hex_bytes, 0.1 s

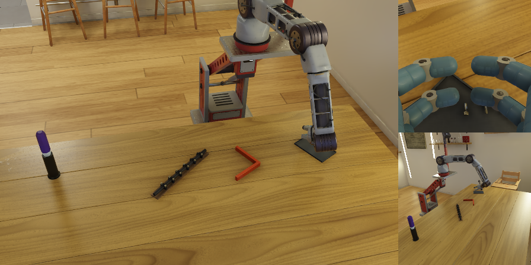R 506 1080 1288, 16 53 83, 98 0 -19, 12, tips 18 -14 130, 18 14 130, -18 14 131, -18 -14 131. Base. Camera 1125, 0 64 76, 100 -1 0

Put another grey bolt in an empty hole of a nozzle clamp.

7EE8027FC800800800E78800800800800800800800800800800800800800800800
